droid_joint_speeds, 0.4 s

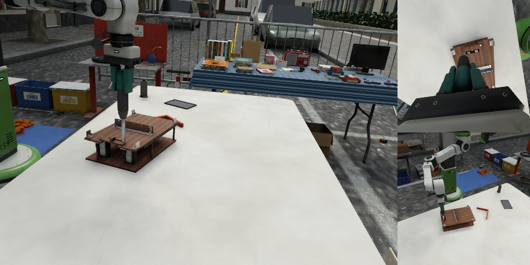R joints 85 78 -90 71 -101 87 94, 723 -411 1021, 0 0 -100, -95 31 0, 32. Torso joints 546. Base. Camera 1051 -1332 1266, -9 93 -36, 99 13 7

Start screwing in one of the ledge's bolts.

[0.00, -0.02, -0.01, -0.01, -0.01, -0.02, 0.00, 1.00, 0.000, 0.000, 0.000, 0.000]
